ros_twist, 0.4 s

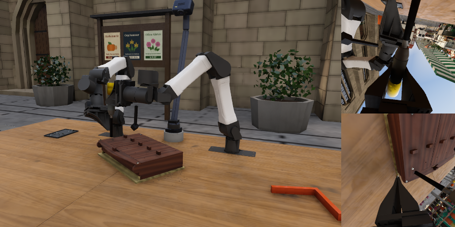R 256 -207 99, 36 32 -88, 40 80 45, 2. L 304 -157 223, -16 -99 4, 99 -16 3, 29. Camera 1119 433 368, -91 -37 -19, -38 93 1

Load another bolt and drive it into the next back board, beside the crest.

right_twist: {linear: {x: 0.000, y: 0.000, z: 0.000}, angular: {x: 0.00, y: 0.00, z: 0.00}}
right_gripper: {position: 0.001}
left_twist: {linear: {x: -0.001, y: 0.002, z: 0.057}, angular: {x: -0.13, y: -0.13, z: 0.00}}
left_gripper: {position: 0.024}
